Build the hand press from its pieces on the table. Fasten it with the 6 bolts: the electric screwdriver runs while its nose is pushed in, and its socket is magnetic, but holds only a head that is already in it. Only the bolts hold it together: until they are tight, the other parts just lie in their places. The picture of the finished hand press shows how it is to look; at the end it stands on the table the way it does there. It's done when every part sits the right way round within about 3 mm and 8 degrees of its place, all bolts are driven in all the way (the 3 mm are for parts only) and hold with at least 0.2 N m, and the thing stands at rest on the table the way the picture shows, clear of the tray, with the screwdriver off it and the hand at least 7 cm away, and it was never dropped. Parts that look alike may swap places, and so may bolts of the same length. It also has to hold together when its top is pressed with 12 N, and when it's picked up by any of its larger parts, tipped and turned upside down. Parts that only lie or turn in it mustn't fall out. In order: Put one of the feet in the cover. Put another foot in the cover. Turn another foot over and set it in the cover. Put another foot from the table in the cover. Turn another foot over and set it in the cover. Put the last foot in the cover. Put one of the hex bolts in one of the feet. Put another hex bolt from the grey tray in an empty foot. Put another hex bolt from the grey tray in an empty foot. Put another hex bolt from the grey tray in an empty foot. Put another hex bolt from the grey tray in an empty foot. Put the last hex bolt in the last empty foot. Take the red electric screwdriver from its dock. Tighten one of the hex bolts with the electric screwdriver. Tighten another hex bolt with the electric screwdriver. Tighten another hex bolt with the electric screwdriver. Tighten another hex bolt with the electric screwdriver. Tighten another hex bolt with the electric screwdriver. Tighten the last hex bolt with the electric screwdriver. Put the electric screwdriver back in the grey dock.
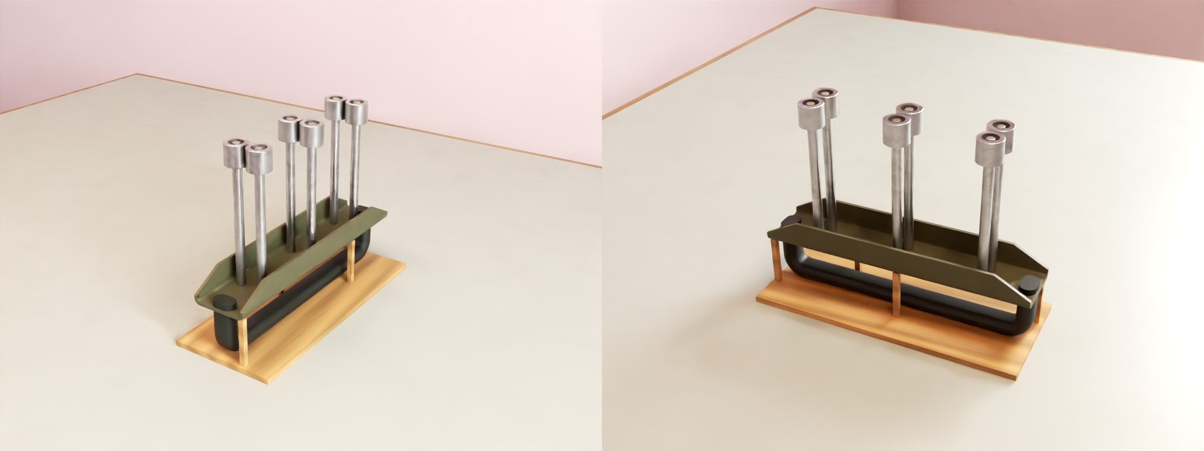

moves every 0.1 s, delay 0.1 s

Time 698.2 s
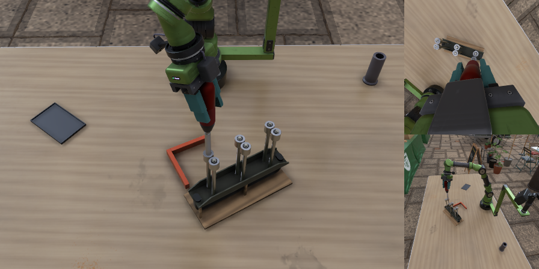C551 R499652390529594481447500415039e491612477

hold
hold
hold
hold
hold
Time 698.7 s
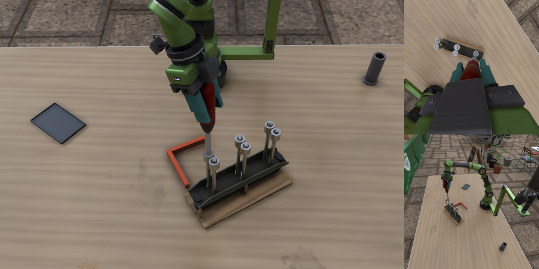C551 R499652390529594481447500415039e491612477

hold
hold
hold
hold
hold
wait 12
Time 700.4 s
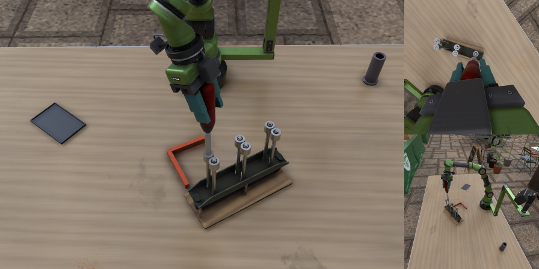C551 R499652390529594481447500415039e491612477

hold
hold
hold
hold
hold
hold
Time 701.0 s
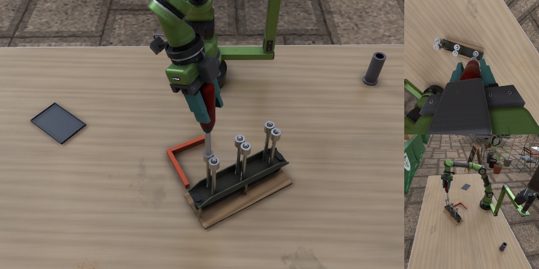C551 R499652390529594481447500415039e491612477

hold
hold
hold
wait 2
R500502500
R499500500
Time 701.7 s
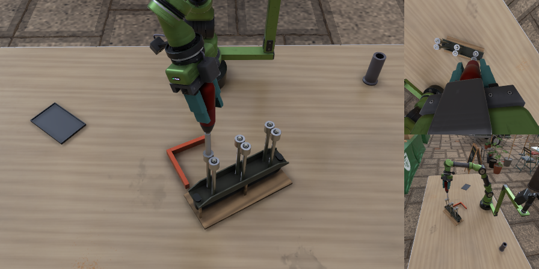C551 R499652390529594481447500415039e491612477

R500498500
R500495500
R500494501
R500491501
R502492497
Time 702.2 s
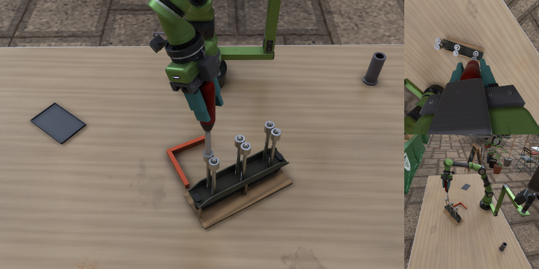C551 R499650390529594482447500415039e491612476

R506493489
R510494484
R511496481
R510498483
R506500490
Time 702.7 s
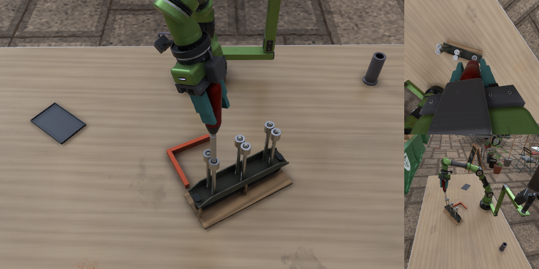C551 R503648382529594482447500415039e492617466

R502500496
hold
hold
hold
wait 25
R499500502
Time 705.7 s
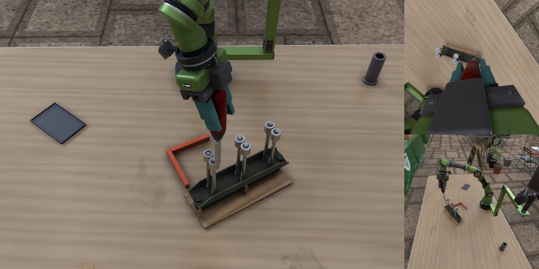C551 R504648381529594482447500416039e492618465

R498500505
R497500507
R497500506
R497501505
R498501504
